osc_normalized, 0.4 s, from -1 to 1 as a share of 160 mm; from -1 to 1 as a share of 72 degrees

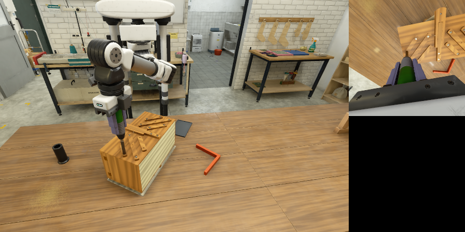R 867 -67 1052, 0 0 -100, -86 50 0, 31. Base. Camera 1335 30 1380, -83 14 -54, 15 99 2

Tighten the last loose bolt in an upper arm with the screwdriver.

[-0.151, -0.043, 0.085, 0.000, 0.000, 0.000, 1.00, 0.000, 0.000, 0.000]
